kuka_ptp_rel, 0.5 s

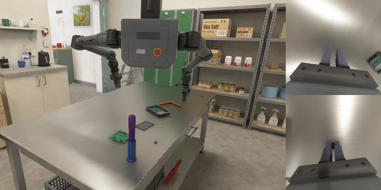R joints 76 26 -116 62 -56 3 -132, 552 -257 16, 0 -1 -100, 99 -15 0, 14. L joints 76 76 -100 119 -59 -12 -61, 382 341 142, 13 -16 -98, -17 -98 13, 20. Torso joints 469. Base. Camera -1152 -185 561, 94 18 -29, 20 -98 3

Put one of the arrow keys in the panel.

R: PTP_REL {A1 3.52, A2 3.02, A3 1.11, A4 6.83, A5 -3.01, A6 -1.31, A7 1.95}
R: GRIP(11.2)
